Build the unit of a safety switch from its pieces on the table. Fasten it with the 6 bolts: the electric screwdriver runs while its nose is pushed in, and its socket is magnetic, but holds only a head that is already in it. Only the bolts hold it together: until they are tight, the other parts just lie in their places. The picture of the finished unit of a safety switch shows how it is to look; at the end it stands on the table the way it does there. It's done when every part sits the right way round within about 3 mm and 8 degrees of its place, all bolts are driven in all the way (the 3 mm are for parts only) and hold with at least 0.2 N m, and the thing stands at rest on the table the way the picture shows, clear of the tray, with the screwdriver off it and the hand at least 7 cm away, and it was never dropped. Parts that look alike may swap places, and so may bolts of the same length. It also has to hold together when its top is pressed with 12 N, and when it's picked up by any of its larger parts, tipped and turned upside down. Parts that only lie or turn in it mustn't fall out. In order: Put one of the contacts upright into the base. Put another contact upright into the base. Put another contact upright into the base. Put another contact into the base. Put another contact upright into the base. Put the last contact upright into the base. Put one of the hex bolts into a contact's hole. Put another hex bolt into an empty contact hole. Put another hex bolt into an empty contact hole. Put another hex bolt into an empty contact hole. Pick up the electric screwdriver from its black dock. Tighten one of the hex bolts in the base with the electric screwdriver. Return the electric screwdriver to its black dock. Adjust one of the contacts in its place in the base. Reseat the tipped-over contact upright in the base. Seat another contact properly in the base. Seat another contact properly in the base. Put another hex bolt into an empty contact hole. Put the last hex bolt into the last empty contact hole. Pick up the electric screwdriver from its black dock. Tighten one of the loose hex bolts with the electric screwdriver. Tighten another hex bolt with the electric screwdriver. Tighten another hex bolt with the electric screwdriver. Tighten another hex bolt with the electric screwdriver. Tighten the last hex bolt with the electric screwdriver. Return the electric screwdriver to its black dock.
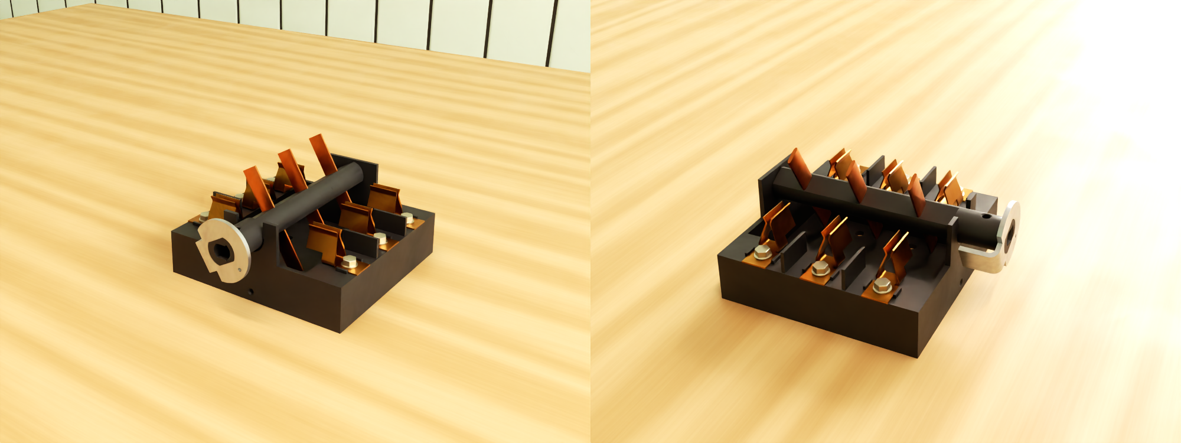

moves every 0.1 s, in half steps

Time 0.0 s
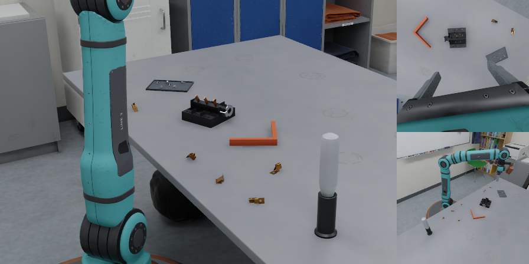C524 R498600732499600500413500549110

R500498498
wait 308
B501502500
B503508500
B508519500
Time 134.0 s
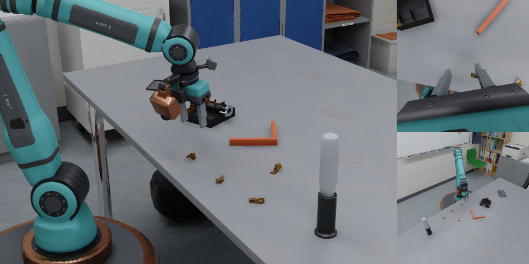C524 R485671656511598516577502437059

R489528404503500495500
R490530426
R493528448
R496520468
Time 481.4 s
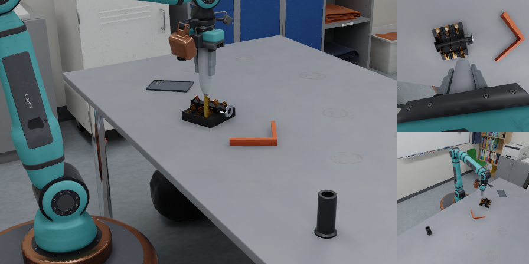C524 R494649701500600500577500437038

hold
hold
hold
hold
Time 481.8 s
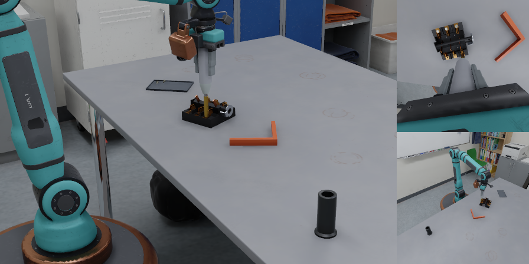C524 R494649701500600500577500436038

hold
hold
hold
hold
hold
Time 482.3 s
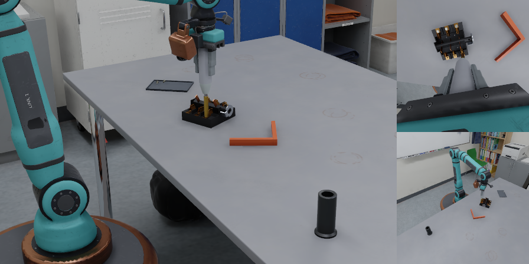C524 R494649701500600500577501436038

hold
hold
hold
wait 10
R501512498503500503500
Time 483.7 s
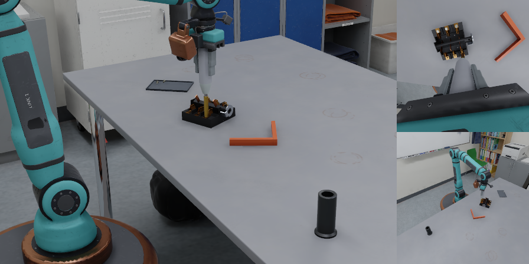C524 R494649701500600500577501436038

R506510492506500507500
R514508488511500512500
R519508483514500517500
R522510480517502519500
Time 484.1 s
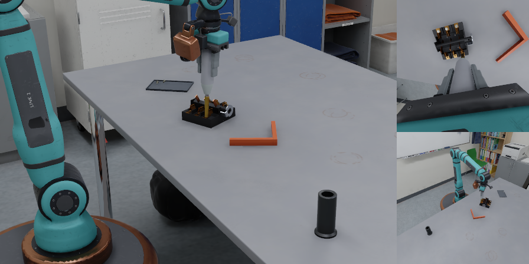C524 R496649699493600505577508436038

R522510480517502519500
R522512480517502519500
R522514480519500518500
R523514478519500520500
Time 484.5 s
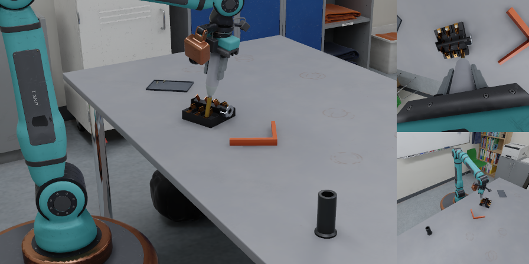C524 R500650696482597515574524437038

R525516477519500520500
R525516477519500520500
R521514478517500519500
R517510484514500515500
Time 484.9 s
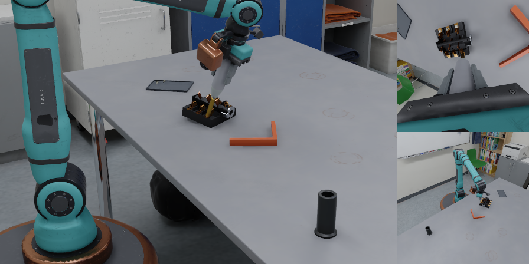C524 R505651692469592526570540441038

R510504489508502508500
R503498495505502505500
R500494498
R496490501
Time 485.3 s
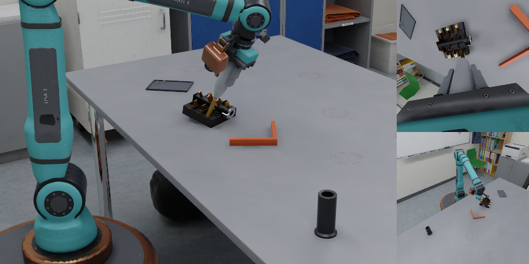C524 R507651690465589529568545442038

R494486501502500500500
R491482504499500496500
R487474507496500493500
R482464511490498486500
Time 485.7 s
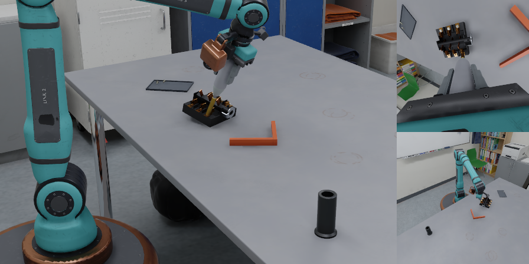C524 R506649691467590528569543442038

R477454516485494479500
R479448515482484476500
R486446512481470474500
R499452506487456479500
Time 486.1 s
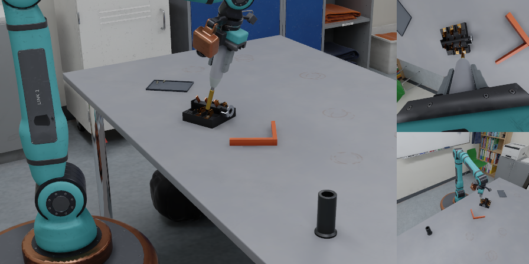C524 R503642693478596516579527445038

R513458503492442485500
R525466508496432491500
R532470521498426492500
R532474531499424494500
